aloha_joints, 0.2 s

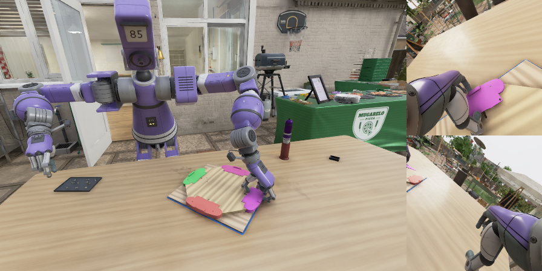R joints 116 102 -98 136 59 -31 29, 427 -303 139, 24 9 -97, 91 32 25, 37, tips 15 11 114, 15 83 114, 6 44 74, -10 40 66. L joints -42 127 40 92 70 -53 93, 546 375 14, -18 -12 -98, -69 -69 21, 29, tips 16 -16 110, 16 -77 110, 6 -45 62, -10 -44 55. Torso joints 355. Base. Camera 1045 99 464, -92 17 -36, 19 98 -3
[-0.729, 2.219, 0.691, 1.599, 1.217, -0.923, 1.629, 0.31, 0.016, -0.016, 0.110, 0.016, -0.077, 0.110, 0.006, -0.045, 0.062, -0.010, -0.044, 0.055, 2.032, 1.782, -1.713, 2.366, 1.033, -0.543, 0.501, 0.39, 0.015, 0.011, 0.114, 0.015, 0.083, 0.114, 0.006, 0.044, 0.074, -0.010, 0.040, 0.066, 0.355, 0.000, 0.000, 0.000]

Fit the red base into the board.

[-0.732, 2.220, 0.690, 1.603, 1.212, -0.922, 1.638, 0.15, 0.017, -0.029, 0.107, 0.017, -0.066, 0.108, 0.006, -0.045, 0.062, -0.010, -0.044, 0.055, 2.033, 1.782, -1.714, 2.366, 1.032, -0.543, 0.502, 0.39, 0.015, 0.011, 0.114, 0.015, 0.083, 0.114, 0.006, 0.044, 0.074, -0.010, 0.040, 0.066, 0.354, 0.000, 0.000, 0.000]
